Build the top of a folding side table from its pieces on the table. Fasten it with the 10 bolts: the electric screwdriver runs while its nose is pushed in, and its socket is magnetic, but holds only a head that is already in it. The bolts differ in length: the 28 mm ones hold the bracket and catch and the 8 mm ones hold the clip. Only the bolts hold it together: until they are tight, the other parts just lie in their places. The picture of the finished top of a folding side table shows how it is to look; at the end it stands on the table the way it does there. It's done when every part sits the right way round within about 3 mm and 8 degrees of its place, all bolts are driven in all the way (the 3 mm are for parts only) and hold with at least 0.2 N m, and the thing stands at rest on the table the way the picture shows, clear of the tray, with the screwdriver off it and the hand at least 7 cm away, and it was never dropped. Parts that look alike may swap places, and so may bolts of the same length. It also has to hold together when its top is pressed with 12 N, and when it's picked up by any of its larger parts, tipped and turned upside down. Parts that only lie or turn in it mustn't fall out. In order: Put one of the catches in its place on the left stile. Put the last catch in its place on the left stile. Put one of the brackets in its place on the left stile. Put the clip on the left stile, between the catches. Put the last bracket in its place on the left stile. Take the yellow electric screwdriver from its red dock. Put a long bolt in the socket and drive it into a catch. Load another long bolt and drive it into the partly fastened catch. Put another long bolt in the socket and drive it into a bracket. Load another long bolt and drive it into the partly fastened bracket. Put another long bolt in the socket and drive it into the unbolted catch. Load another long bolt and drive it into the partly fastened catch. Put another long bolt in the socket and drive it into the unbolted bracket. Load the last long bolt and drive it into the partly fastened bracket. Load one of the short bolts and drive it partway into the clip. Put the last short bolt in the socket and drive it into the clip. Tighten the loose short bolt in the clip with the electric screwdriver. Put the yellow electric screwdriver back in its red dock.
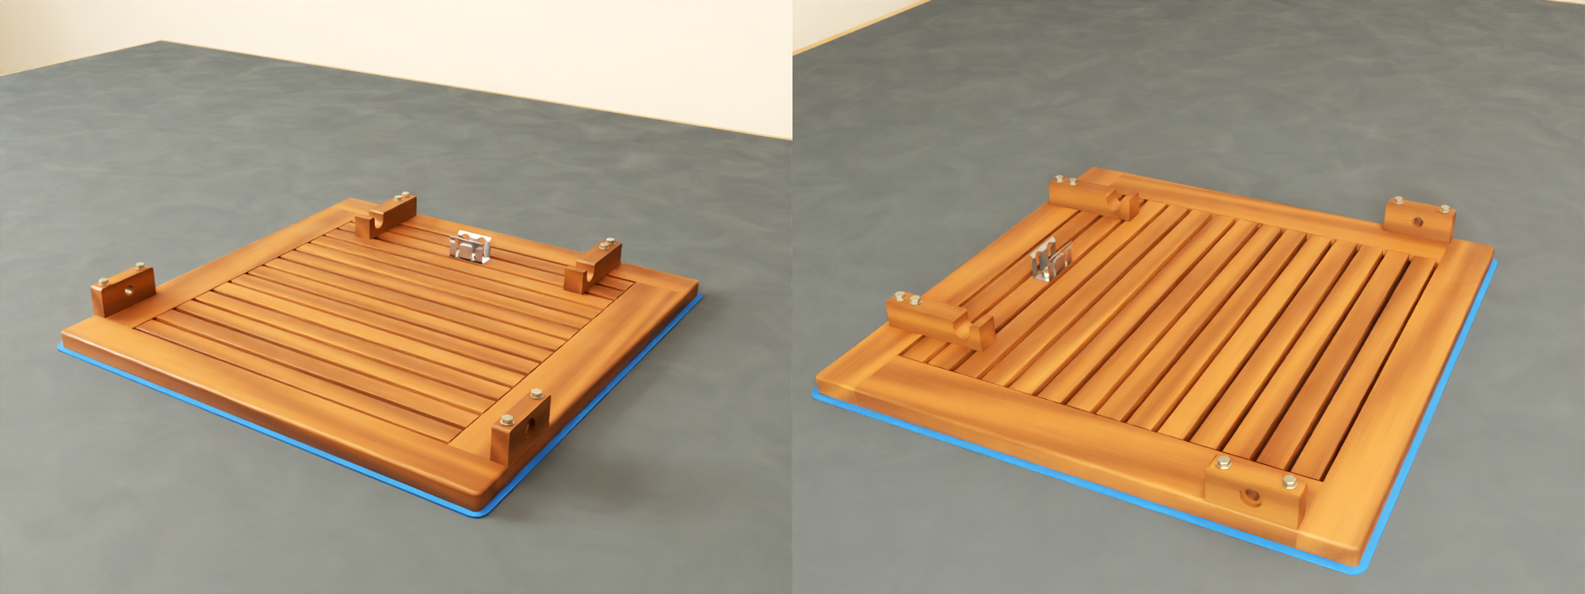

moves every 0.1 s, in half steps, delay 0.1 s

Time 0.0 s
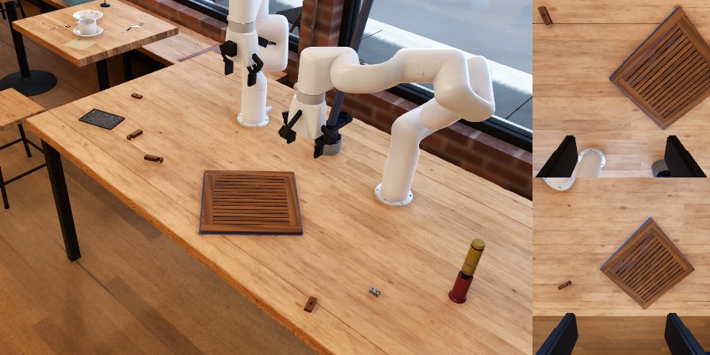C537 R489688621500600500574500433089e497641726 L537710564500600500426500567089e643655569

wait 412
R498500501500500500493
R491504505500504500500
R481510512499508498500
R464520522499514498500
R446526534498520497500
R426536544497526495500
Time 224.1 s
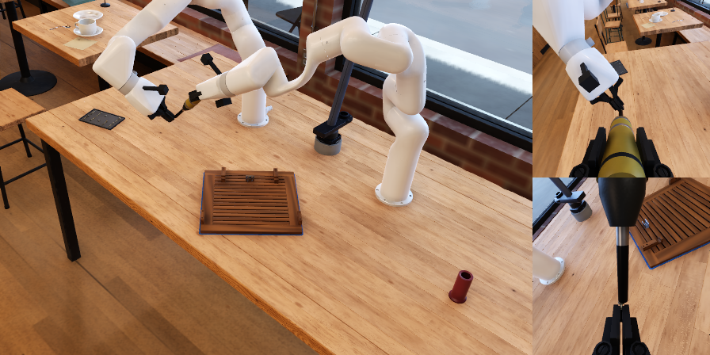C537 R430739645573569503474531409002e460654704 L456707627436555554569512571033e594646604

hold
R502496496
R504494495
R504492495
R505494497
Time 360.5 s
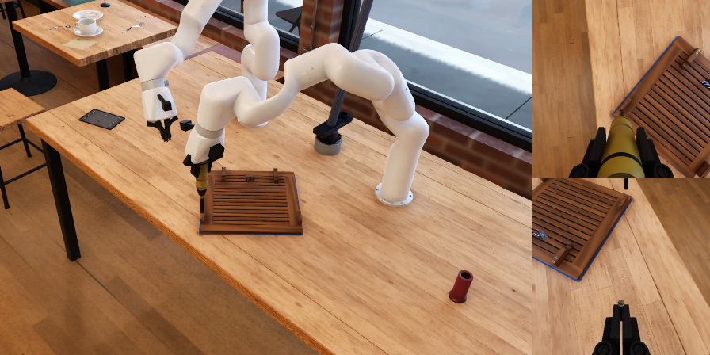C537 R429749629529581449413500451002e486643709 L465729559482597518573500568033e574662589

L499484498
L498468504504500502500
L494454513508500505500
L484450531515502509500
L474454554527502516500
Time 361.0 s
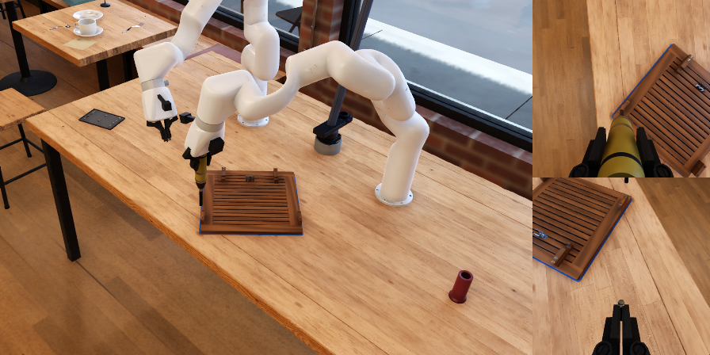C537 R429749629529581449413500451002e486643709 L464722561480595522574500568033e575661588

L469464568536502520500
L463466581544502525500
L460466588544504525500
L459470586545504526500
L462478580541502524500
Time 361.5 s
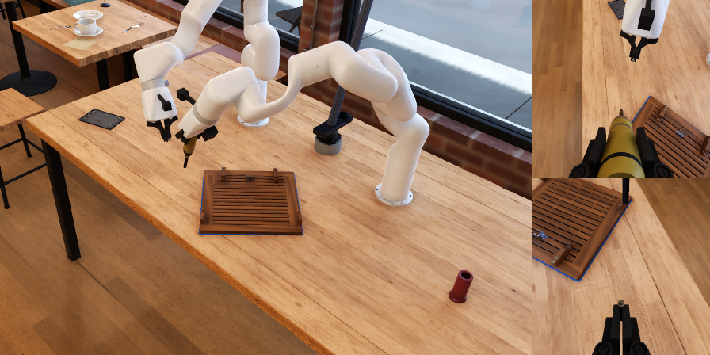C537 R429749629529581449413500451002e486643709 L455713580465578552576492564033e576660586

L469486571537500522500e497502499
L472498562529500517500
L477514550519502512500
L480524536510502505500
L485522526
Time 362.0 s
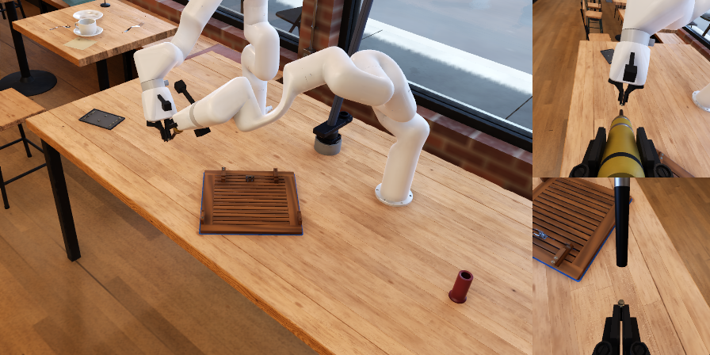C537 R429749629529581449413500451002e486643709 L447712596455556570579488560033e575661586

L492512514
hold
L499504498501498502500
hold
hold
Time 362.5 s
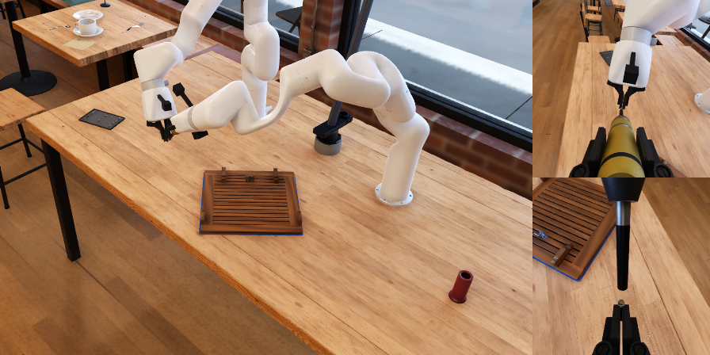C537 R429749629529581449413500451002e486643709 L446715599454555570579488561033e574663586

hold
L502498499
hold
hold
L500498500
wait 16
R501496497
R502494492
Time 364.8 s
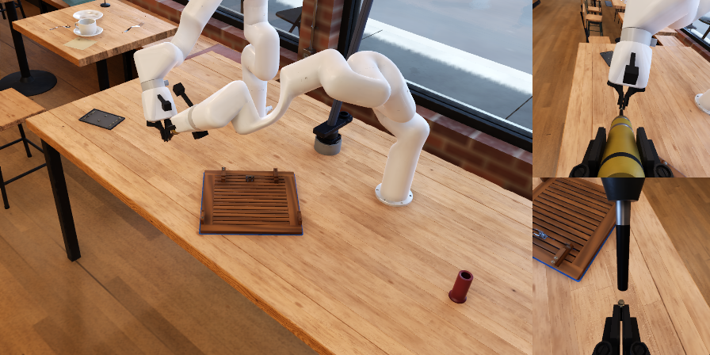C537 R429749629529581449413500451002e486643709 L446715599454555570578488561033e574663586

R504490488
R505492490
R503490493
R502492496
R502492496
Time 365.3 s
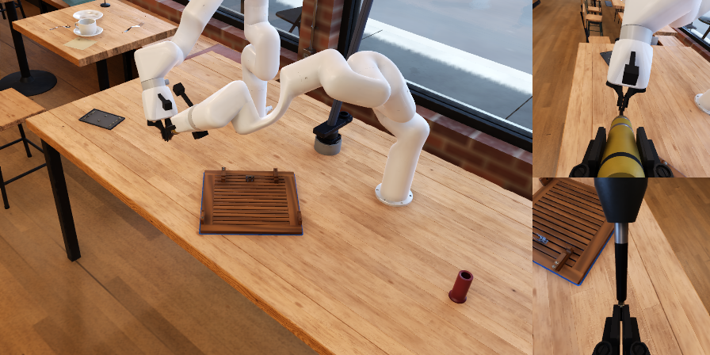C537 R430747627529581449413500451002e487642709 L446715599454555570578488561033e574663586

R502494496
R501494497
R502496496
hold
hold
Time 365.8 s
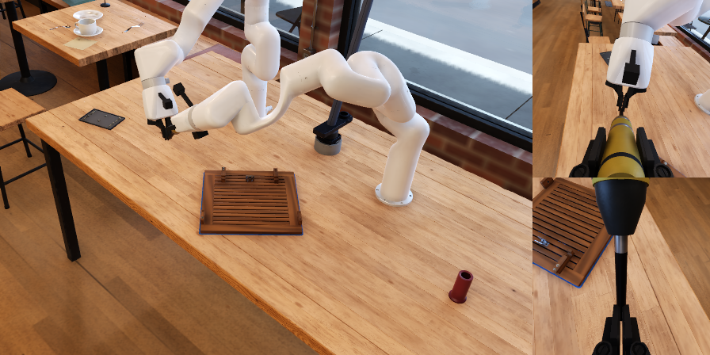C537 R430746626529581449413500451002e488642709 L446715599454555570579488561033e574663586

R500498500
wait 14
R500502500500500500514
R500502500500500500508
hold
hold
R500500500
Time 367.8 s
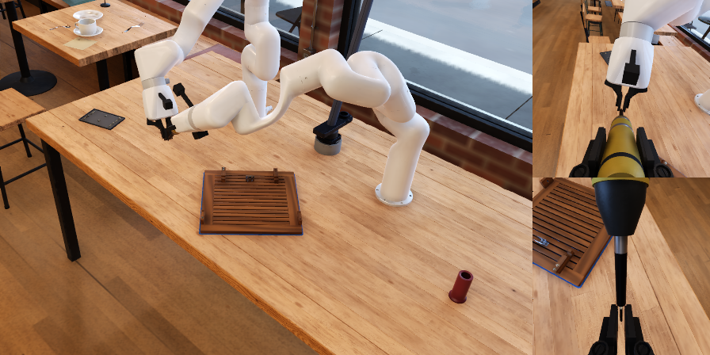C537 R431746626529581450413500451012e488642709 L446715599454555570578488561033e574663586

hold
R500498500
R497490507
R491478515
R481460530501506497500 L501496497
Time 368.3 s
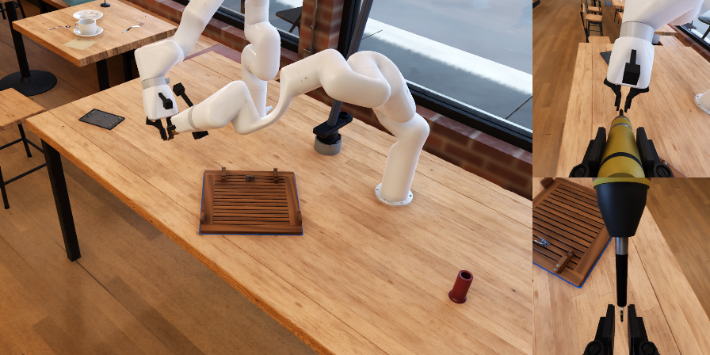C537 R431745626529581450413500450014e488642710 L446715599454555570578488561033e574663586

R476452541505512492506 L504492495
R468462548512528485500 L506488491500500500500
R467484549520542478500 L506486487499500498500
R464498548524554474500 L508490483495500496500
R466502544525558473500 L512492478491500496500
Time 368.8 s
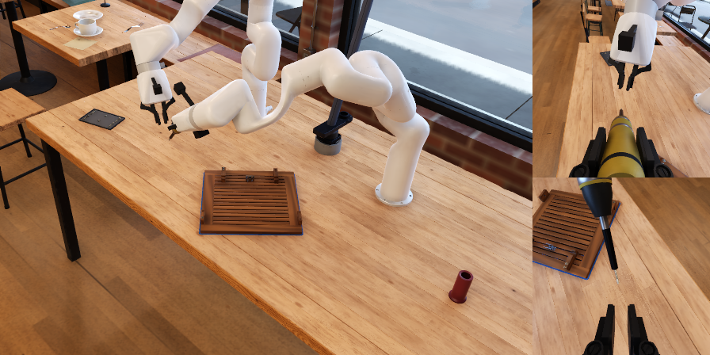C537 R424737637527583451406512468014e492641713 L447713597455555570578487561033e575662586

R465506545525562473500 L515496474487500494500
R465508545524562474500 L516500473485500491500
R463508546522562475500 L518504468481500488500
R463506546522562475500 L519502467478500488500
R462506545523564476500 L520502464477500489500
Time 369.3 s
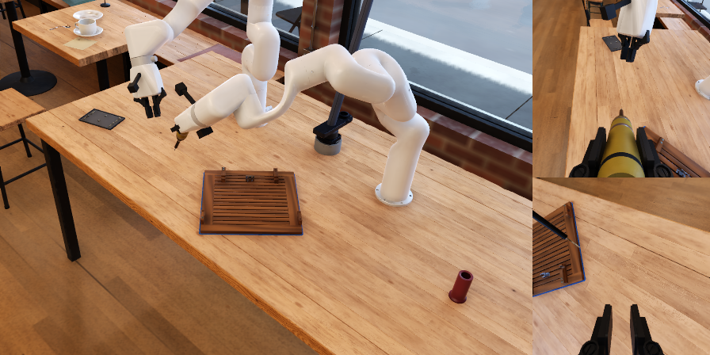C537 R415738648522587455410536525020e491641714 L451713591459567562577489562033e576661587

R464508544521564477500 L523504462475500487500
R464510544520564478500 L525506456474500485500
R466510544520566478500 L524504459474502485500
R466510544518566480500 L525504461475502487500
R465512545518566480500 L526506458477500486500
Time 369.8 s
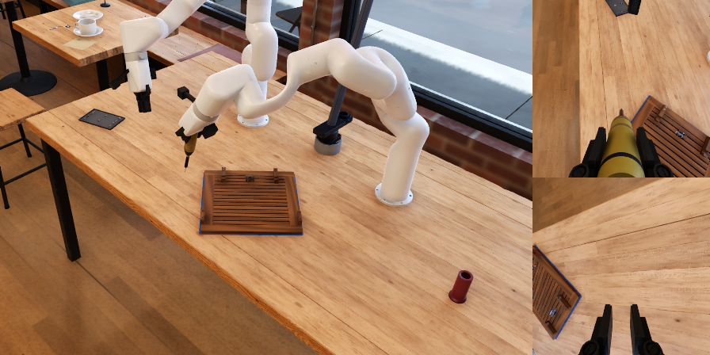C537 R406740660516591461448541575020e489642714 L457715581468583545577494564033e576659589

R464512544516566481500 L522504460477500486500
R464514541516566481500 L519502462478500488500
R463516546514568482500 L516504469479500489500
R466518544514566484500 L514508473483500492500
R464520544512566485500 L511512479488500491500
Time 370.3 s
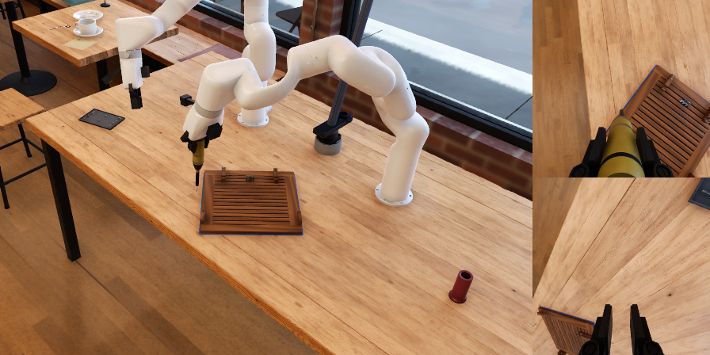C537 R396744671511594466508533594020e484643714 L462716571479594527576499565033e576660591

R462522542512570485500 L512518481491500494500
R464522541512570485500 L508522490493500497500
R468520539510568486500 L504522495494500499500
R467522542510568486500 L501522497
R467524542510568489500e477508505 L502522499
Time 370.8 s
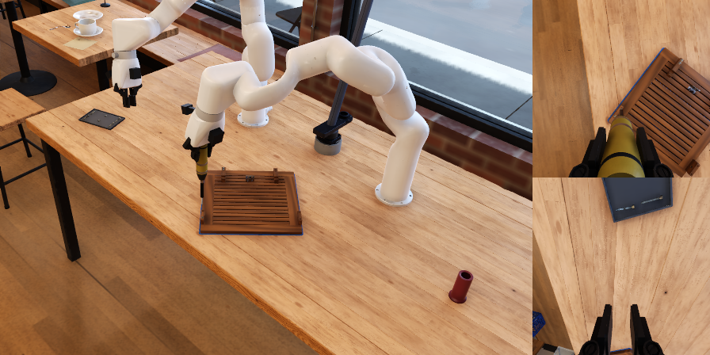C537 R387749682505596472565518573020e479644714 L464721567483597520576501565033e575660592

R469524541508568490500 L502516499
R470522542506570491500 L500508500
R470522542506570491500
R468522543506572491500
R468522539505570492500
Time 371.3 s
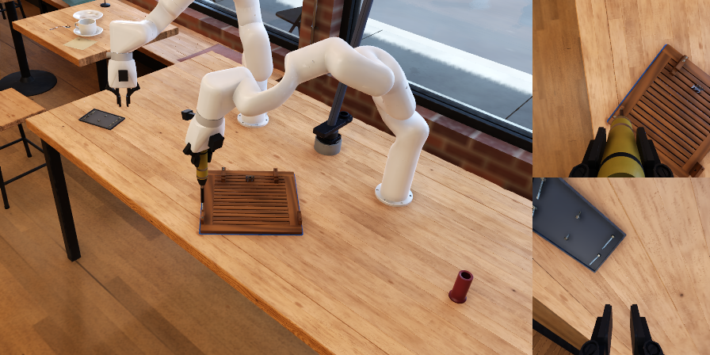C537 R379755693498598478597506522020e473646714 L464725567483597519576500565033e575660592

R468524539503568493500
R470528535501562494500
R474534526502552496500
R481548514502536496500
R486554504502520499500
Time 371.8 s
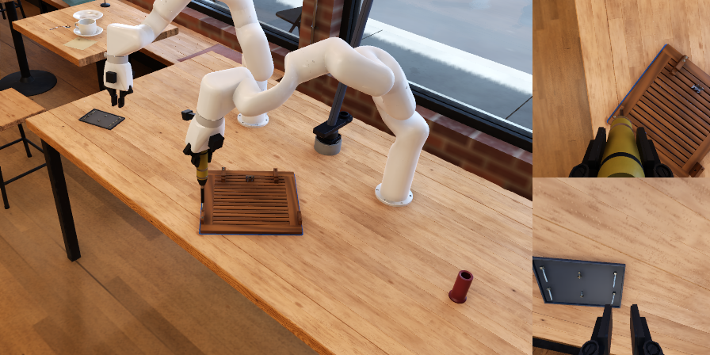C537 R371762703494598483594500465020e466649713 L464725567483597519576500565033e575660592

R491552501501510502500
R496538498
R498518497
R500506500500500500500
hold
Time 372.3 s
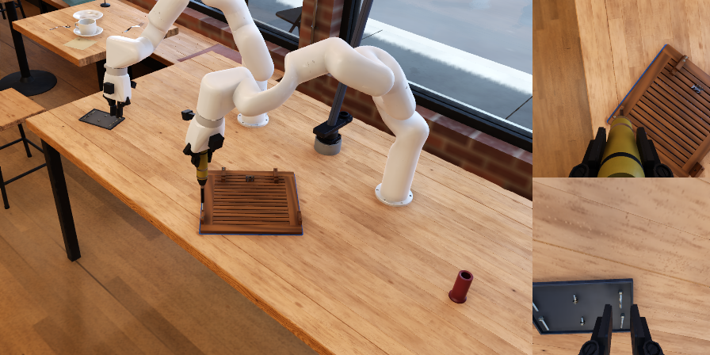C537 R369773703492598485590500456020e459653711 L464725567483597519576500565033e575660592

hold
hold
hold
hold
hold
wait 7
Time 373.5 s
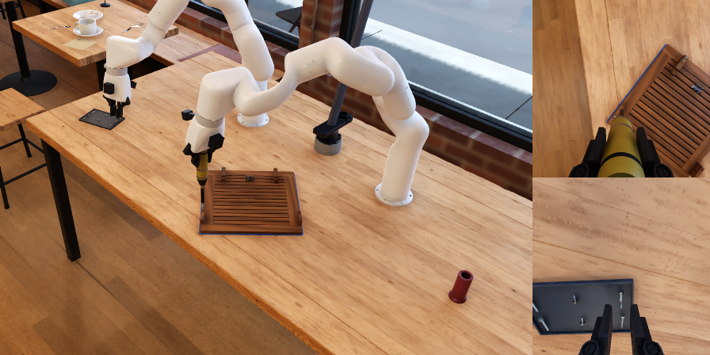C537 R369773703492598484590500456020e459653711 L464725567483597519576500565033e575660592

hold
hold
hold
hold
hold
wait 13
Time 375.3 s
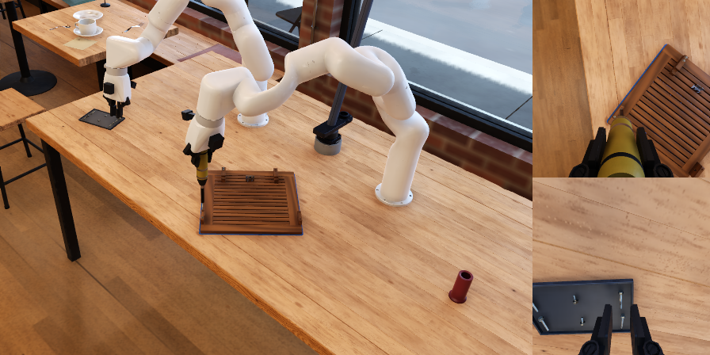C537 R369773703492598484590500456020e459653711 L464725567483597519576500565033e575660592

hold
L500500500
L500502500
L502506499
L502506499
L500506500
L500506500
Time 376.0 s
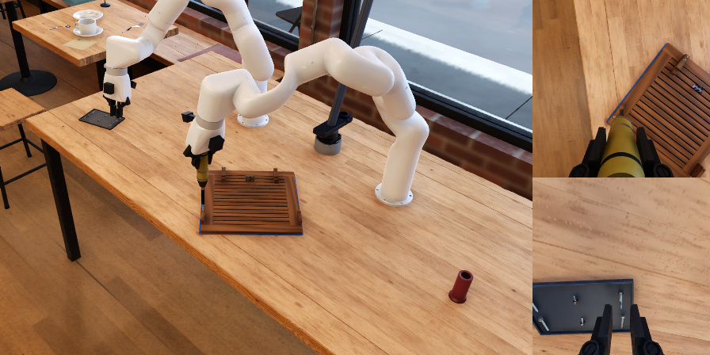C537 R369773703492598484590500456020e459653711 L465727567483597519576500565033e575660592

L500506500
hold
hold
hold
hold
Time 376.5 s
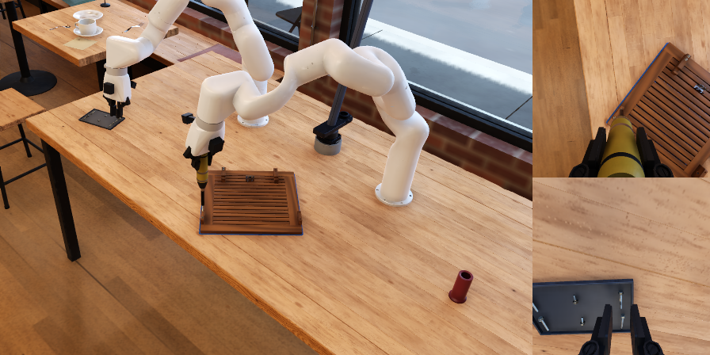C537 R369773703492598484590500456020e459653711 L465728567483597519576500565033e575660592

hold
hold
hold
hold
hold
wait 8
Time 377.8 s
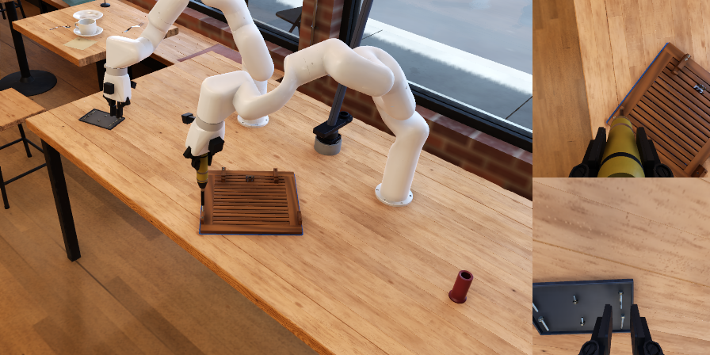C537 R369773703492598484590500456020e459653711 L465728567483597519576500565033e575660592

hold
hold
hold
hold
hold
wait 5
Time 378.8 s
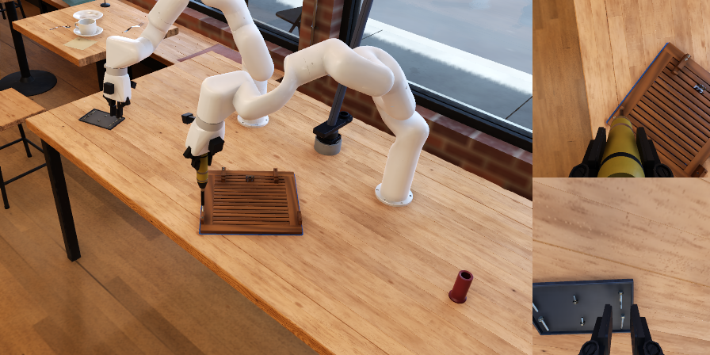C537 R369773703492598484590500456020e459653711 L465728567483597519576500565033e575660592

hold
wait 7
R500500500500500500489 L500500500
R498506501 L500504500
R497512499 L501510502
R497516499 L501514502
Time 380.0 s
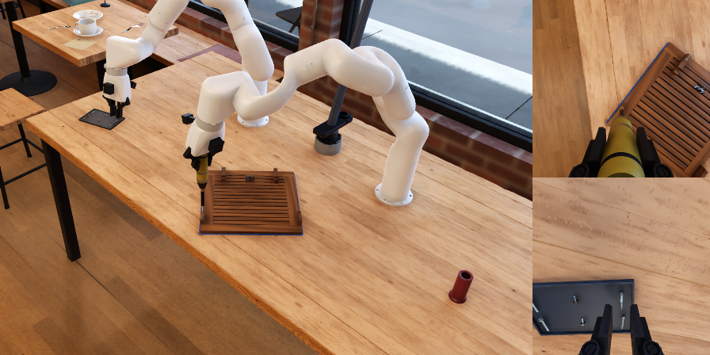C537 R368774703492598484590500456017e459654711 L465729567483597519576500565033e575660592

R496514498 L501512502
R497510499 L500508500
R498510497 L499506498
R497506499 L499504498
L500502500
